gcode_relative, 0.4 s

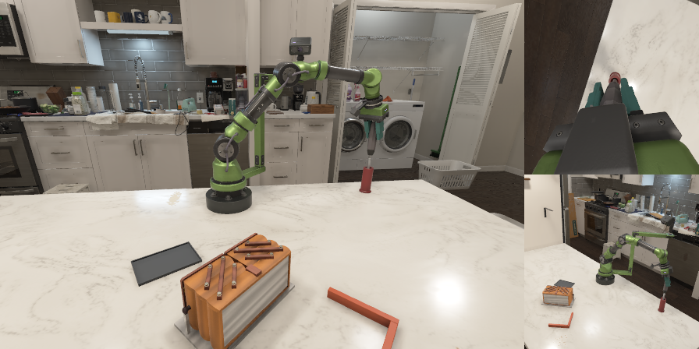R 360 452 237, 8 34 -94, 97 -24 0, 33. Camera 634 -599 417, -59 74 -33, 78 62 0

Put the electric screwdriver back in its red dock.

G91 G1 X1.2 Y-1.4 Z-43.9 A0.0 B0.0 C0.0 S0.5
